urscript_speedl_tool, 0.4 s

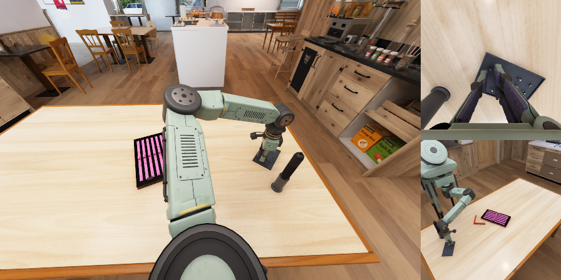R 256 544 426, 0 100 0, 24 0 97, 13. Base. Head -2 45. Camera 578, 0 71 71, 100 0 0

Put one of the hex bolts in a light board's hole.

speedl(in_tool([0.004, -0.001, 0.021, -0.01, -0.02, 0.00]), a=5)
rq_move(233)
set_base([0.000, 0.000, 0.000])
set_head([0.00, 0.00])
